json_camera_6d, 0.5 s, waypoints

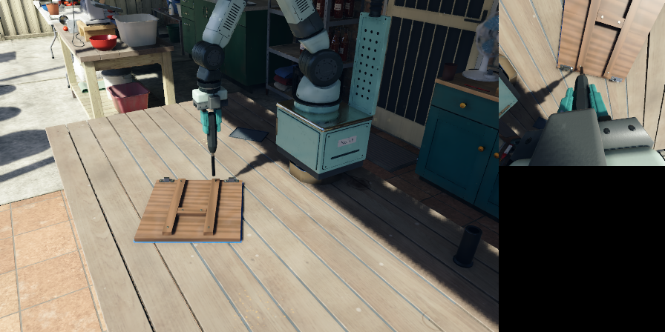R -117 -118 1235, 0 87 49, -91 20 -36, 29. Camera 729, 0 -87 -49
{"arm": {"position": [-0.117, -0.118, 1.235], "rotation": [0.409, 0.447, -0.795, -0.912, 0.198, -0.359], "gripper": 0.029}}

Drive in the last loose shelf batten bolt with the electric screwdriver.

{"arm": {"position": [-0.112, -0.110, 1.239], "rotation": [0.408, 0.447, -0.796, -0.913, 0.199, -0.357], "gripper": 0.000}}
